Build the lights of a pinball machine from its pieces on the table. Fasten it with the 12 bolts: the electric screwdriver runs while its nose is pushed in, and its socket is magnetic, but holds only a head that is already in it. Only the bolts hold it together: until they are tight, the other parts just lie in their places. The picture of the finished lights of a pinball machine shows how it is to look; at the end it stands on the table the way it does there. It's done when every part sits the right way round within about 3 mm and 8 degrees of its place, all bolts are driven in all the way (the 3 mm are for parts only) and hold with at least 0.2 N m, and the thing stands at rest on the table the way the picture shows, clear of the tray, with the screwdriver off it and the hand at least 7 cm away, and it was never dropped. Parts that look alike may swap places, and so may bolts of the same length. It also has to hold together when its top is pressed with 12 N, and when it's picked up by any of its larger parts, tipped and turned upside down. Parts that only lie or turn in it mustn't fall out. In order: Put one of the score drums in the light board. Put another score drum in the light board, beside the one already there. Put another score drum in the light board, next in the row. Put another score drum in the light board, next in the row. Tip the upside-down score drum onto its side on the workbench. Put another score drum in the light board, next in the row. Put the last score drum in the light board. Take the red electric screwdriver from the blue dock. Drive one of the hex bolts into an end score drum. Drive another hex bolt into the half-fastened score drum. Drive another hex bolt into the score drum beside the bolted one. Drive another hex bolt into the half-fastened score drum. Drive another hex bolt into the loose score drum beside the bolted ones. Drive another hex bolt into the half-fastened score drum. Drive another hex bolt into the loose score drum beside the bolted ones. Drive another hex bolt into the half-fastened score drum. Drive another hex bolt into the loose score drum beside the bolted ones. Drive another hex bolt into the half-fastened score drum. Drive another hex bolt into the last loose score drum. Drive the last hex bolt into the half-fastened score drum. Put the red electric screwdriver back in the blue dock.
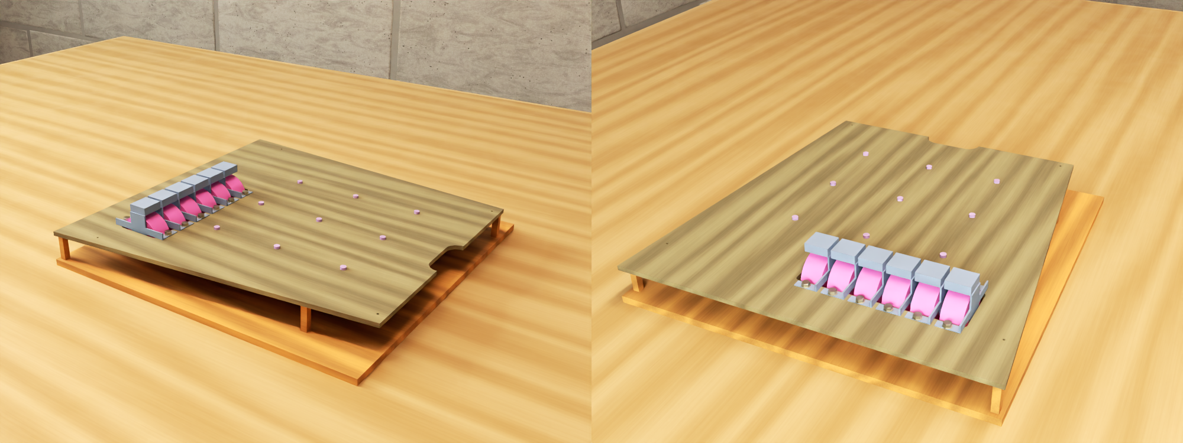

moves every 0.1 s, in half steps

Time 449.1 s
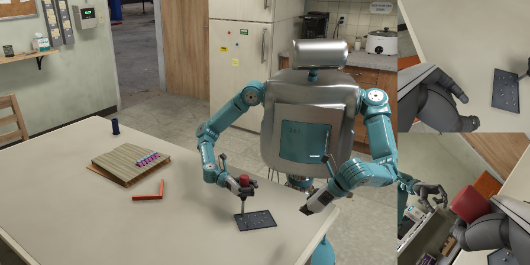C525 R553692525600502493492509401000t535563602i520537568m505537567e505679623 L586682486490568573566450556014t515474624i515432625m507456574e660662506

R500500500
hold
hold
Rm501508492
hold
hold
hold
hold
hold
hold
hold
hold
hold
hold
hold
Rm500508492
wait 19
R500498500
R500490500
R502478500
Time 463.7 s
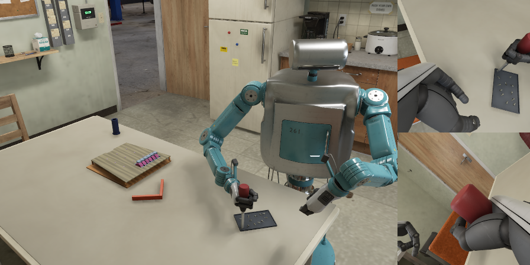C525 R550691501588502453453508412000t535564602i520538567m505538566e509684616 L586682486490568573566450556014t515474624i515432625m507456574e660662506

hold
hold
hold
hold
Ri501510491m500508493
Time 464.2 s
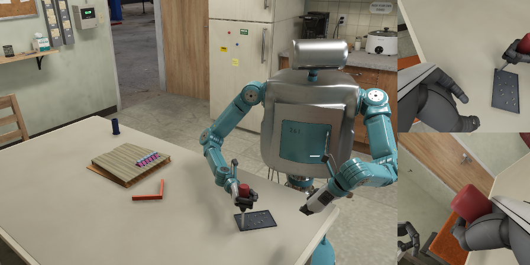C525 R550691500588502453453508412000t535564602i520538567m505538566e509684616 L586682486490568573566450556014t515474624i515432625m507456574e660662506

hold
hold
hold
hold
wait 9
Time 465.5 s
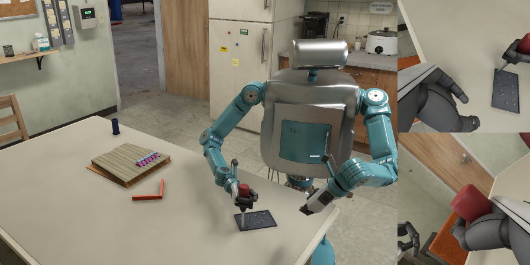C525 R550691500588502453453508412000t535564602i520538567m506538566e509684616 L586682486490568573566450556014t515474624i515432625m507456574e660662506

hold
hold
hold
Rm501508493
hold
hold
hold
hold
hold
hold
Rm500508493
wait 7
R497500494
R496500490
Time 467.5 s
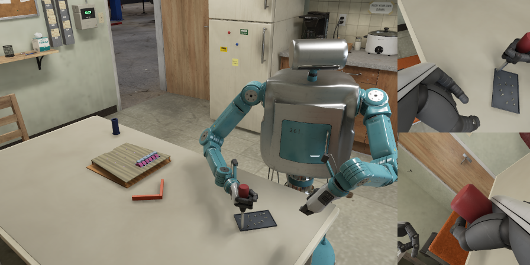C525 R550691500588502453453508412000t535564602i520538567m506538566e509684615 L586682486490568573566450556014t515474624i515432625m507456574e660662506

R497500492
R495500497e495496495
R498500498
R500500500
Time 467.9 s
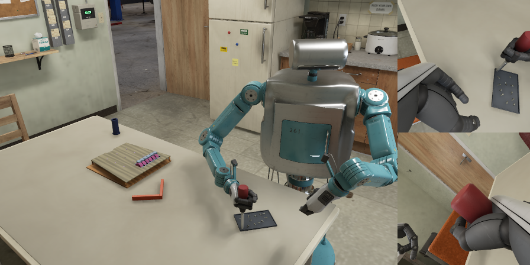C525 R549691499588501452453508412000t535564602i520538567m506538565e509683614 L586681486490568573566450556014t515474624i515432625m507456574e660662506

R502498502
hold
R500494502
R503492504497498505500m499509494
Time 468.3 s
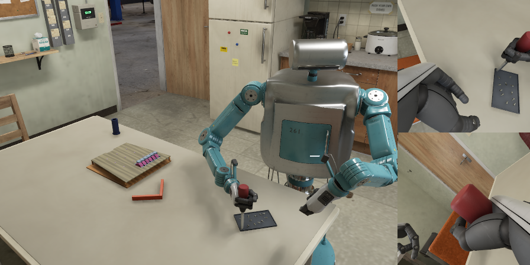C525 R549690500588501453453508412000t535564602i520538567m506538565e508683615 L586682486490568573566450556014t515474624i515432625m507456574e660662506

R512490510494494511500
R522496521489488518500i502509491
R527504528484484523500
R530512533480482526500m501508493
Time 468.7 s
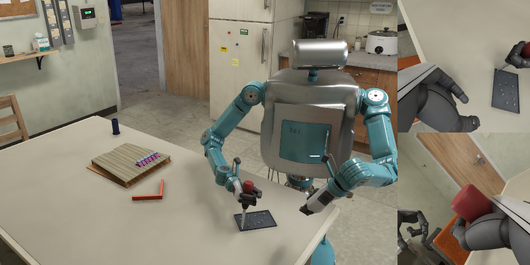C525 R554691504591509460461493408000t535564602i520538567m505538566e511685617 L586682486490568573566450556014t515474624i515432625m507456574e660662506

R530516533480482528500
R528518534481482530500
R524520534481482530500
R524524534480480528500
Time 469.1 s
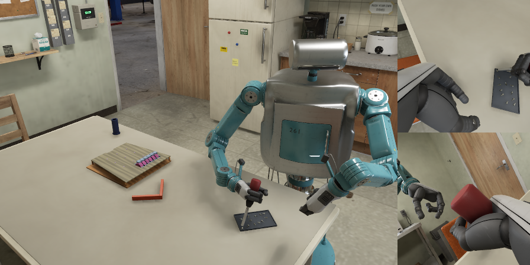C525 R560696512592524470476473407000t535564602i520538567m505538566e516688620 L586682486490568573566450556014t515474624i515432625m507456574e660662506

R520526533480480528500
R518526532480482528500
R515530530482482527500
R513532530482482527500
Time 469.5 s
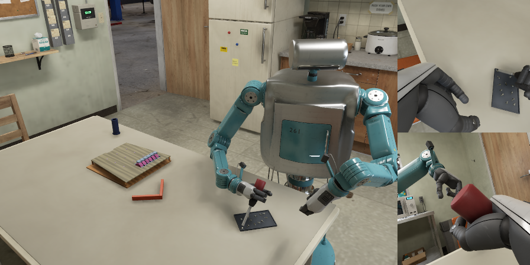C525 R564702519590538478496457410000t535564602i520538567m505538566e519690622 L586682486490568573566450556014t515474624i515432625m507456574e660662506

R509532529480482528500
R507532527481482530500
R505536528481482530500
R503538528480480528500
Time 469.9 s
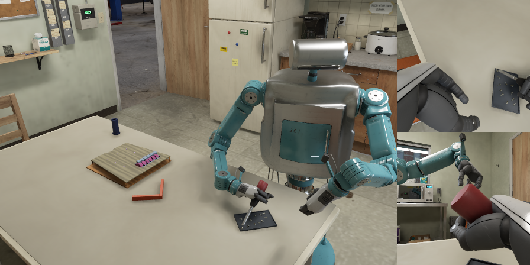C525 R565711526583553482518445418000t535564602i520538567m505538566e520690623 L586682486490568573566450556014t515474624i515432625m507456574e660662506

R500538526482480527500e492496499
R498534523484484525500
R497528517487488520500
R496520511492492514500
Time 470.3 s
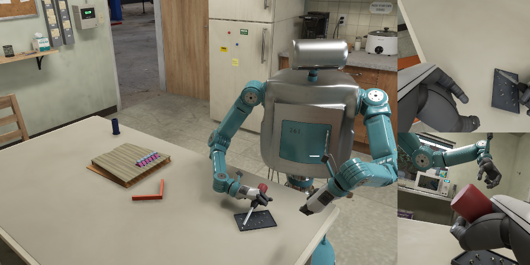C525 R565718530575564484535441427000t535564602i520538567m505538566e519690623 L586682486490568573566450556014t515474624i515432625m507456574e660662506

R497510505
R498504500
R500502500500500502500
hold
R500498500i501510491
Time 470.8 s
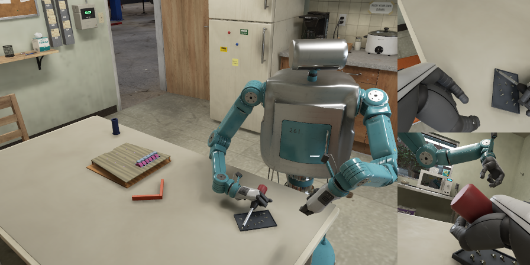C525 R565719530574565485537441428000t535564602i520538567m505538566e519690622 L586682486490568573566450556014t515474624i515432625m507456574e660662506

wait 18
Rm501508493
hold
hold
hold
hold
hold
hold
Rm500508493
hold
hold
hold
hold
hold
hold
hold
hold
hold
Ri502509491
hold
hold
hold
hold
hold
hold
Rm500508493
hold
hold
hold
hold
hold
hold
hold
hold
Ri501510491
hold
hold
hold
hold
hold
hold
hold
hold
hold
hold
hold
hold
R500500500
R505502495500506500500
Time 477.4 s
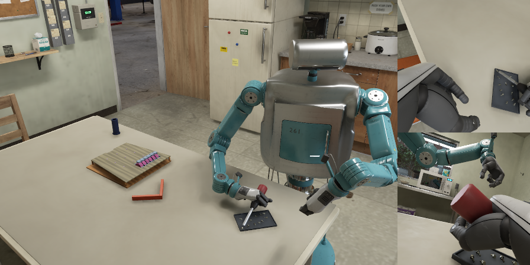C525 R565719530574565485537441428000t535564602i520538567m505538566e519690622 L586682486490568573566450556014t515474624i515432625m507456574e660662506

R510504490500512500500
R512506488498512500500
R510504488498512500500
R507502493
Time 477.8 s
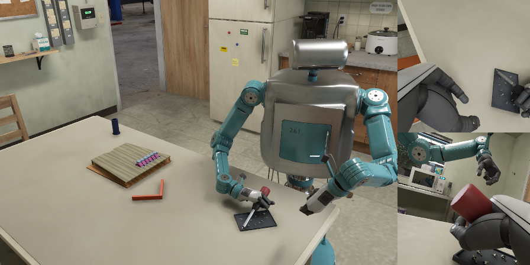C525 R567721527573565478530441425000t535564602i520538567m505538566e522691624 L586682486490568573566450556014t515474624i515432625m507456574e660662506

hold
R500500500
hold
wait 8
R500502500
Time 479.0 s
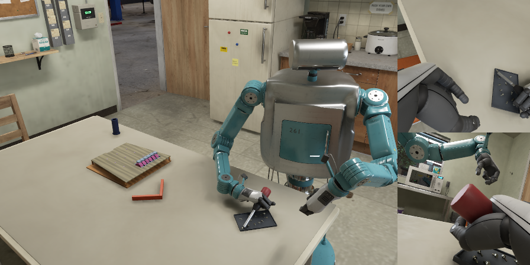C525 R567721527573565477529441425000t535564602i520538567m505538566e523692624 L586682486490568573566450556014t515474624i515432625m507456574e660662506

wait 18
Ri502510491
hold
hold
hold
hold
hold
hold
hold
R500500500502500500500
R498500498
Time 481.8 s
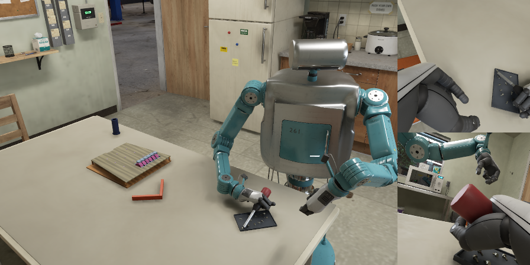C525 R567721527573565477530441425000t535564602i520538567m505538565e523692624 L586682486490568573566450556014t515474624i515432625m507456574e660662506

R495500497
R493498497
R493498497m501508493
R495498497
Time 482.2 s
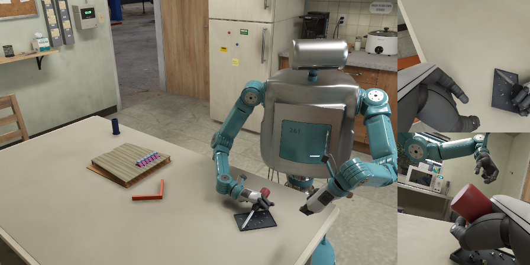C525 R566721526573565477530441425000t535564602i520538567m506538565e523691623 L586682486490568573566450556014t515474624i515432625m507456574e660662506

R497498496
R497498496
hold
R498498498
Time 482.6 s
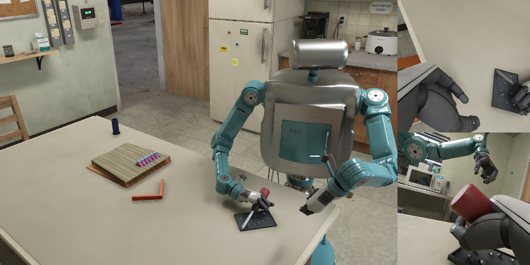C525 R566721526573565477529441425000t535564602i520538567m506538565e522691623 L586682486490568573566450556014t515474624i515432625m507456574e660662506

R498498498m500508493
R498496498
hold
R500496498
